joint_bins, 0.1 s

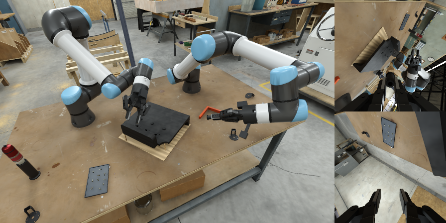R joints 39 10 120 155 148 16, 503 -146 259, 71 -51 -48, 13 77 -63, 40. L joints -4 48 46 31 53 -38, 659 184 246, -67 -65 -36, 19 -62 76, 16. Camera 1076 -218 724, -72 29 -63, 41 91 -5

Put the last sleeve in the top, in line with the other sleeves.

132 126 131 138 126 112 120 132 127 133 117 123 118 0
